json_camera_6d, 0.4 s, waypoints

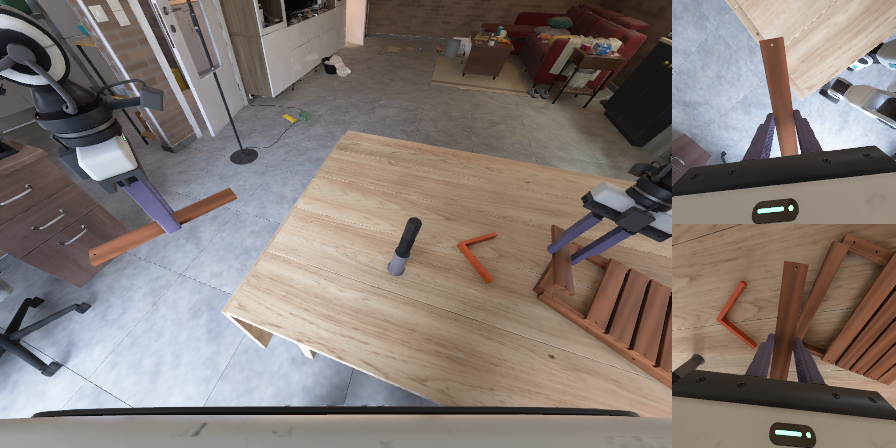R 547 70 537, -19 68 71, 78 54 -31, 35. L -316 -10 421, 0 64 77, 64 58 -49, 35. Base. Head 0 50. Camera 574, 0 -64 -77
{"right": {"position": [0.547, 0.070, 0.537], "rotation": [0.594, -0.492, 0.636, 0.781, 0.543, -0.310], "gripper": 0.035}, "left": {"position": [-0.316, -0.010, 0.421], "rotation": [0.765, -0.495, 0.413, 0.645, 0.584, -0.493], "gripper": 0.035}, "base": [0.000, 0.000, 0.000], "head": [-0.001, 0.873]}

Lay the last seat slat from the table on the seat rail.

{"right": {"position": [0.637, 0.100, 0.542], "rotation": [0.734, -0.497, 0.462, 0.674, 0.458, -0.579], "gripper": 0.000}, "left": {"position": [-0.316, -0.010, 0.420], "rotation": [0.764, -0.495, 0.413, 0.645, 0.584, -0.493], "gripper": 0.025}, "base": [0.000, 0.000, 0.000], "head": [-0.001, 0.874]}
